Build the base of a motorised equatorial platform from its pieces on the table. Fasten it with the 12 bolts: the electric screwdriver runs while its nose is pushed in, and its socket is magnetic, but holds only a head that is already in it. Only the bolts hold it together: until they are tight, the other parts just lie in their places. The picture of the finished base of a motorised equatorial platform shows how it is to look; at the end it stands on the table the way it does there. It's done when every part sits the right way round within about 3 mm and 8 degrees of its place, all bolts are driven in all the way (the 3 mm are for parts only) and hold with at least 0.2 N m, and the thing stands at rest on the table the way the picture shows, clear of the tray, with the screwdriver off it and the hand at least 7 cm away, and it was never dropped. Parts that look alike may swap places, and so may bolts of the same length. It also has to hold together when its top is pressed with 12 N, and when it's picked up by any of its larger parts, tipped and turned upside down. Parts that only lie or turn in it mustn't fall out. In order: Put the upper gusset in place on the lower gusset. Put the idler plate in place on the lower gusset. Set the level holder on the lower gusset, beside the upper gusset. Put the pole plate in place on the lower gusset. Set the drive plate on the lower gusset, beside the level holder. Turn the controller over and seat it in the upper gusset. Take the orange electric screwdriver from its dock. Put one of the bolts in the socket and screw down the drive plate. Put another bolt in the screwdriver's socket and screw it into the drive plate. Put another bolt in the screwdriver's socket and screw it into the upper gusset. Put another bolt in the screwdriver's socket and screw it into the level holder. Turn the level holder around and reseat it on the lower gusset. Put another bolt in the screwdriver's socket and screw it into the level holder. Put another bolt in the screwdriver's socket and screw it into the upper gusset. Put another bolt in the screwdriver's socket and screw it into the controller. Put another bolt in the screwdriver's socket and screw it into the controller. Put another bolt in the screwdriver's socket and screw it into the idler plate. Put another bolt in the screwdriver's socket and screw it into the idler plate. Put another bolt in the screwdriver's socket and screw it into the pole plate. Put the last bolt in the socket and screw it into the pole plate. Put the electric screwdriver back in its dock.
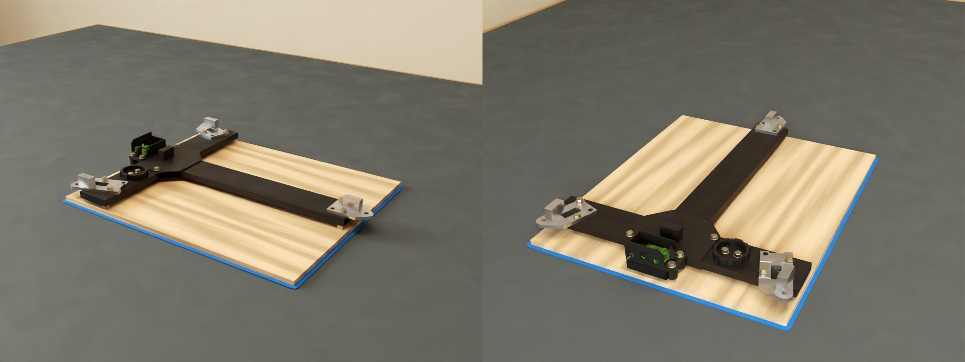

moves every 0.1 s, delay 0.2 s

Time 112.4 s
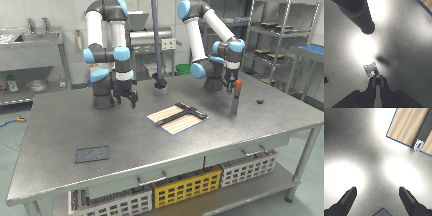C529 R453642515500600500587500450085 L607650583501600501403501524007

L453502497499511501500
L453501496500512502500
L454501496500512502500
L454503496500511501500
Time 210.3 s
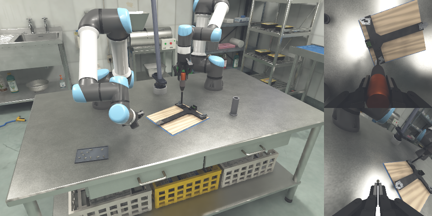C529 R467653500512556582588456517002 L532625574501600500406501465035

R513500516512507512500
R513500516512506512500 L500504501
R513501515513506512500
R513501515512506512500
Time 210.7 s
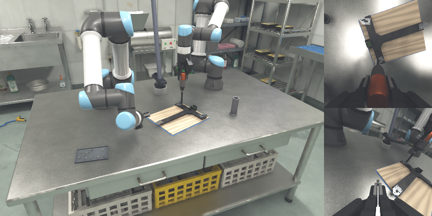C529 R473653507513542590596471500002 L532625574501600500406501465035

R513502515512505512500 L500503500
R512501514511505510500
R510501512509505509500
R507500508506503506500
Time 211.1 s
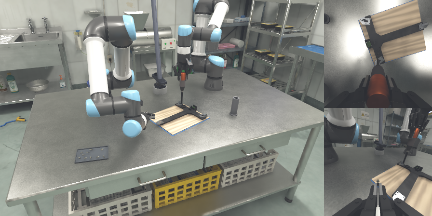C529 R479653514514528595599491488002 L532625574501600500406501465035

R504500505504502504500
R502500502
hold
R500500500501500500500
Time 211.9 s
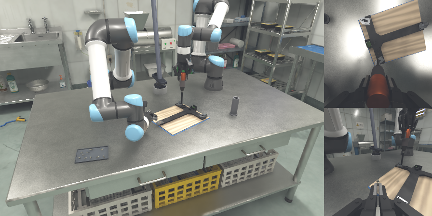C529 R482653517516520597599501484002 L532626574501600500406501465035

hold
hold
hold
hold
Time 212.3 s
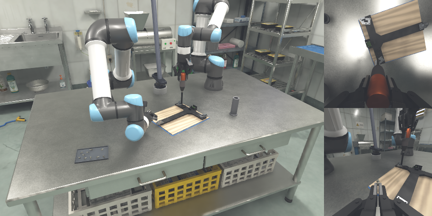C529 R482653517516521597599501484002 L532626574501600500406501465035

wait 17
L500497500
L499490500
L498482500
L497473498500501500500
L488475487500505500500
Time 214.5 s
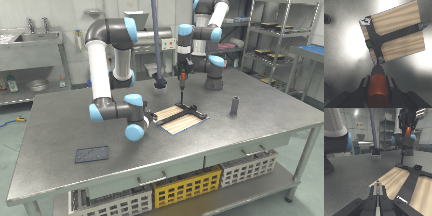C529 R482653517516521597599501484002 L532624574501600500406501465035

L478481475500509500500
L472488467501511499500
L470489463500511500500
L469490463500511501500
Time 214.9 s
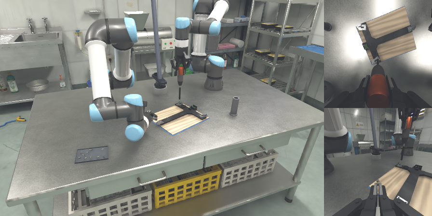C529 R482653517516521597599501484002 L527614568501600500404501472035

L468490464500512501500
L468491464500512501500
L469492465499512501500
L469491465499512501500
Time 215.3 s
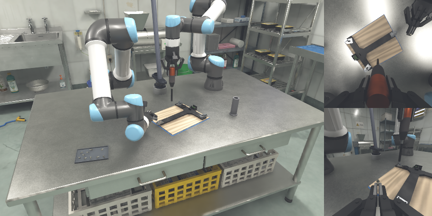C529 R482653517516521597599501484002 L513610552501600501401502489035

L469491466500511500500
L468490466500511500500
L469490466500511501500
L474492472500509501500
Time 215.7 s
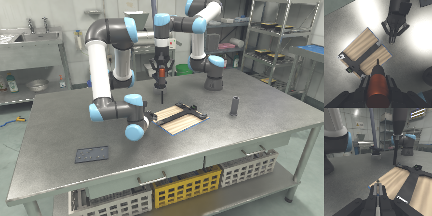C529 R482653517516521597599501484002 L499606536501600500400501507035

L486497485499505500500
hold
L500499500
hold
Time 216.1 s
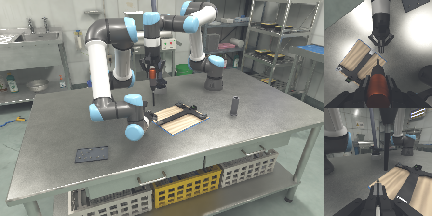C529 R482653517516521597599501484002 L488604525502600501402501520035

hold
hold
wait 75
R500500500500502500500
R500500500500505500500
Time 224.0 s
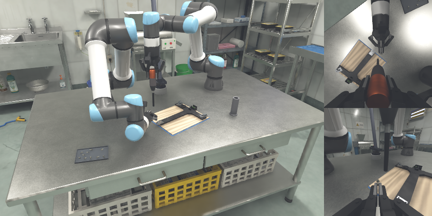C529 R482653517516521597599501484002 L488604525501600500402501520035

R500500500500509500500
R499500501500512500500
R498500501500515500500
R498500500499516500500
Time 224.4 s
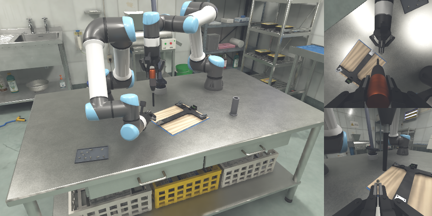C529 R482653517523521595597501476002 L488604525501600500402501520035

R498500500499516500500
R498499500500517500500 L499499499
R498500500500515500500 L497498496501501500500
R499500500500512500500 L494497493501502500500
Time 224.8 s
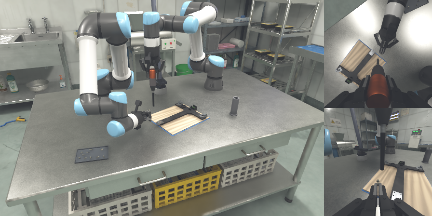C529 R481653518547521586588501452002 L488604525501600500402501520035

R499500501500509500500 L491498491500503501500
R499500501500506500500 L489498490500504501500
R500499500499503500500 L491498492500503500500
L493498495500502500500
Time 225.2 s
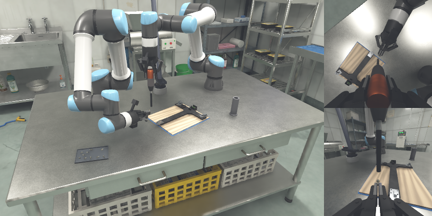C529 R481653518561520577578501438002 L485603522500600500403500524035

R500500500 L496499497
hold
hold
hold
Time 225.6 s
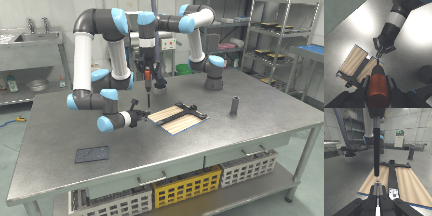C529 R481653518562521575577500436002 L482603520501600501404500526035

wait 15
L500500499
L500502499
L501504499
L501505500
L500504500
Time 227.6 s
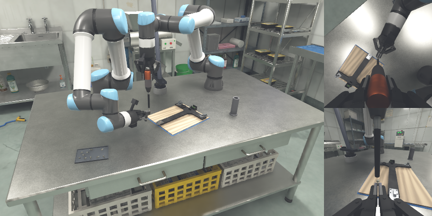C529 R481653518562521575577500436002 L483603519501600501404500526035

L499503500
hold
hold
hold
